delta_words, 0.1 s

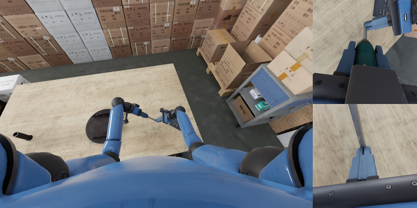R 11 901 364, -69 73 -1, -2 0 100, 1. L -91 787 362, 61 79 2, 70 -53 -48, 36. Base. Camera 993, 0 87 50, 100 0 0

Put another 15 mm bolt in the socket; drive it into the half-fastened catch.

R right 0 tipaway 0 close 1 L right 1 up 1 tipaway 7 cw 10 close 10 B500500500
